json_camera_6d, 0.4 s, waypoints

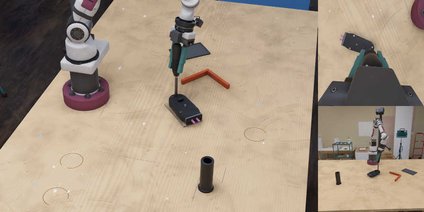R 58 -134 1826, -18 88 44, -69 -43 58, 32. Camera 1160, -1 -80 -60
{"arm": {"position": [0.058, -0.134, 1.826], "rotation": [-0.703, 0.198, -0.683, -0.688, -0.431, 0.583], "gripper": 0.032}}

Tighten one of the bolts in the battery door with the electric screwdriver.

{"arm": {"position": [0.057, -0.128, 1.830], "rotation": [-0.704, 0.202, -0.681, -0.689, -0.431, 0.584], "gripper": 0.000}}
